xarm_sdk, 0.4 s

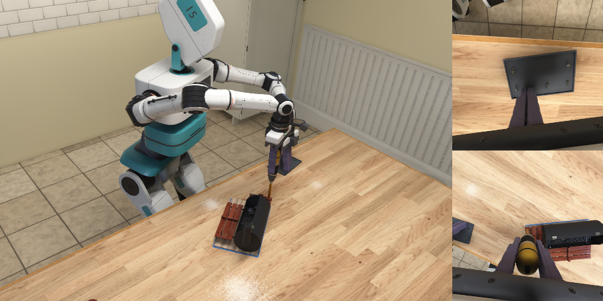R 537 -94 197, 0 -1 -100, 0 -100 1, 36. L 510 178 17, 17 -3 -98, 16 99 0, 2. Base. Camera 935 -1310 1094, -37 75 -55, 88 48 6
right.set_servo_cartesian([536.8, -94.4, 197.0, 179.7, -0.3, 0.2])
right.set_gripper_position(239)
left.set_servo_cartesian([510.4, 177.7, 17.1, -180.0, 10.1, 170.6])
left.set_gripper_position(12)
base.move(0.0, 0.0, 0.0)

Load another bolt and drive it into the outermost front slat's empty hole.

right.set_servo_cartesian([536.9, -94.2, 196.3, 179.7, -0.3, 0.1])
right.set_gripper_position(173)
left.set_servo_cartesian([510.5, 177.6, 15.1, -180.0, 9.9, 170.5])
left.set_gripper_position(3)
